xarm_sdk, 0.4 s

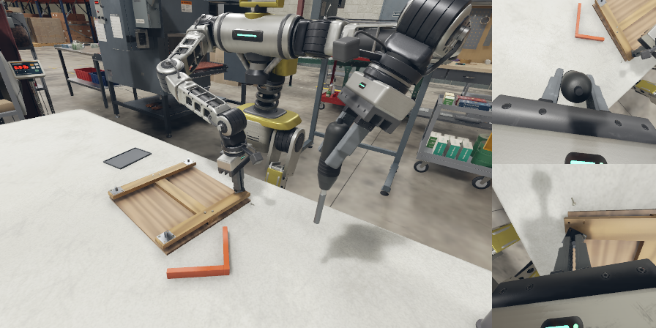R 330 143 51, -15 3 -99, 99 5 -15, 6. L 475 426 305, 24 -35 -91, -82 -57 1, 36. Base. Camera 857 522 481, -73 -49 -48, -58 82 4
right.set_servo_cartesian([330.3, 143.3, 51.1, -171.5, -2.1, 92.5])
right.set_gripper_position(50)
left.set_servo_cartesian([474.8, 426.4, 304.6, 179.6, -24.9, -54.8])
left.set_gripper_position(275)
base.move(0.0, 0.0, 0.0)

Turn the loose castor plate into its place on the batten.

right.set_servo_cartesian([329.2, 143.1, 51.1, -171.2, -2.1, 92.6])
right.set_gripper_position(0)
left.set_servo_cartesian([474.4, 426.4, 305.8, 179.7, -24.9, -54.8])
left.set_gripper_position(193)
base.move(-0.2, 0.0, 0.0)
